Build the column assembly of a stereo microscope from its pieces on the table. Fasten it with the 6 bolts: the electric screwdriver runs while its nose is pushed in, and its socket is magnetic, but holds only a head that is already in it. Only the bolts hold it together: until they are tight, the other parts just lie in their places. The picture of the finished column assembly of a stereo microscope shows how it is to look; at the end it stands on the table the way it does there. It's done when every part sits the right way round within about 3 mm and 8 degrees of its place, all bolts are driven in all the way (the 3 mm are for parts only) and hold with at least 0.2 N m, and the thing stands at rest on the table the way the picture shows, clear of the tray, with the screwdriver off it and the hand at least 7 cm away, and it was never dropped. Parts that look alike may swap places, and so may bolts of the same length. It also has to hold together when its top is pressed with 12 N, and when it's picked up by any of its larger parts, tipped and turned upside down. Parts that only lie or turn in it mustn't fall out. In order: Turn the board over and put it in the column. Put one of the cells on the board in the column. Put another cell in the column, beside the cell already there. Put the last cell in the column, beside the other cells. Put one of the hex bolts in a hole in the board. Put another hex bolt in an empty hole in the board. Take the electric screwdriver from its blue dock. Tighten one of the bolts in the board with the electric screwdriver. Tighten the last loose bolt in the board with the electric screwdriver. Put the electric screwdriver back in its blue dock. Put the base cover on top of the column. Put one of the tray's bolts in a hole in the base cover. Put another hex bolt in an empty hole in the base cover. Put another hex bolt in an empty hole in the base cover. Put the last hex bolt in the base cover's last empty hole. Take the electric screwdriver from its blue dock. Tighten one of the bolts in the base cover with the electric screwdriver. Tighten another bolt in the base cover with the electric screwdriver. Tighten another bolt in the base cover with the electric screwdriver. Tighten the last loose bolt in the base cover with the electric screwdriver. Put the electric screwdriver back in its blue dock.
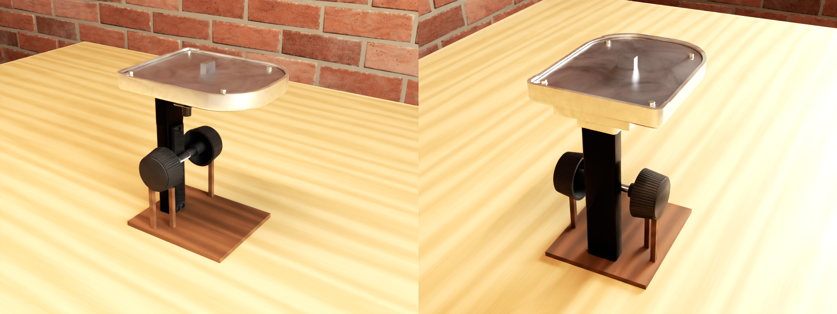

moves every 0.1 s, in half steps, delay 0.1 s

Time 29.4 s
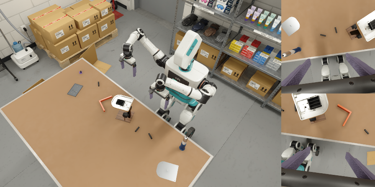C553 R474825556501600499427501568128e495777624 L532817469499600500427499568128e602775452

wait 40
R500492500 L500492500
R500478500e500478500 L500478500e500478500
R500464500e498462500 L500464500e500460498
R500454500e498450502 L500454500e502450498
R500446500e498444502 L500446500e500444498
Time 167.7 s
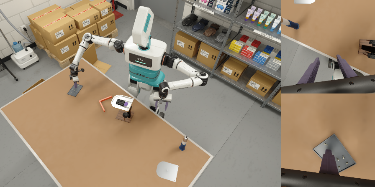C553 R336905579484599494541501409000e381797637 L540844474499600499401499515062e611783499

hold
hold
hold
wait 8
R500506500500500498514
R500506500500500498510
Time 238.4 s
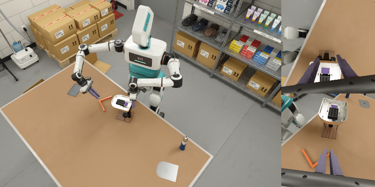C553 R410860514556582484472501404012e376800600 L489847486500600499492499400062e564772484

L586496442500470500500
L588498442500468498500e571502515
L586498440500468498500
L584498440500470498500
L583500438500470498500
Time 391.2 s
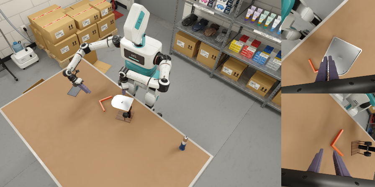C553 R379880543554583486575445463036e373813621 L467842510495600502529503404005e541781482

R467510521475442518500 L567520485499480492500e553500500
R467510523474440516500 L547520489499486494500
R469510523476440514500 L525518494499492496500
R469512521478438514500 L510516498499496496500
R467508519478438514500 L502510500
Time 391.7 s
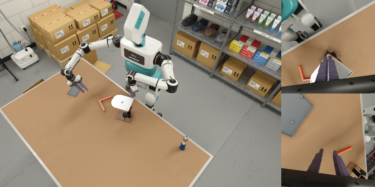C553 R370883550546589493586458529036e373812620 L483848506501600500545500411005e554782481

R467508521478438512500
R467508521480438511500 L500500500
R467510521481436511500
R467512521481436509500
R467510519483436507500
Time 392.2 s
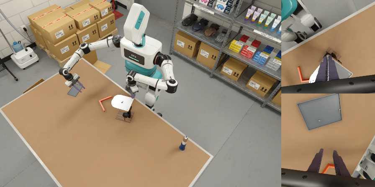C553 R362885555539592499560475576036e373812619 L483849506502600500546499411005e554783481

R467510521485436506500 L500500500
R467510519485434506500
R467508521485434506500
R467508523486434504500
R467510523488434504500
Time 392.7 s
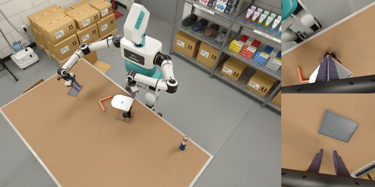C553 R353888561532595506505492600036e373812617 L483849506502600500546499411005e554783481

R467510521490436502500
R470514517492442501500
R478522514494450501500
R483528511496464501500
R489530506498478500500
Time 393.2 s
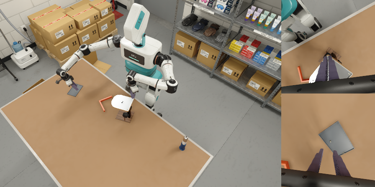C553 R344893567524596514448501586036e374813613 L483849506502600500546499411005e554783481

R492528503498488500500
R496522501
R498514500
hold
hold
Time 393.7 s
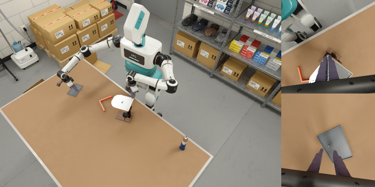C553 R343898567523596515442502581036e375815612 L483849506502600500546499411005e554783481

R502500500
hold
hold
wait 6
L500502500
L500506500
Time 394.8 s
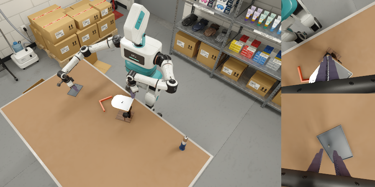C553 R343898567523596515442502581036e375815612 L483849506502600500546499411005e554783481

L500510500
L498510500
L500510498
L500510498
L500506500500500502500
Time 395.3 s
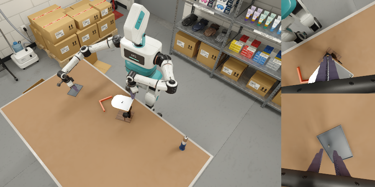C553 R343898567523596515442502581036e375815612 L483851506502600500546499411005e554784481

L500502500
hold
L500502498
hold
L500502500
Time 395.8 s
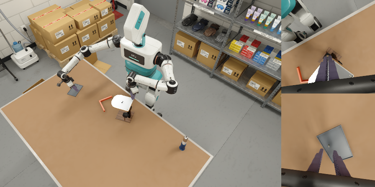C553 R343898567523596515442502581036e375815612 L483852506501600500545500411005e554784481

L500502502
hold
L500504502
hold
L500502498
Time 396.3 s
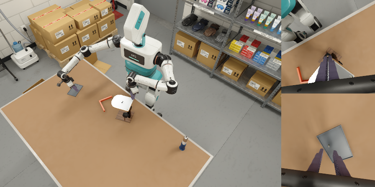C553 R343898567523596515442502581036e375815612 L483853506501600500546500411005e554785481

hold
L500500500
hold
hold
L500500500
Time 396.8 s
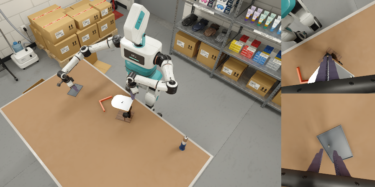C553 R343898567523596515442502581036e375815612 L483853506501600500546500411005e554785481

hold
hold
hold
L500502500
hold
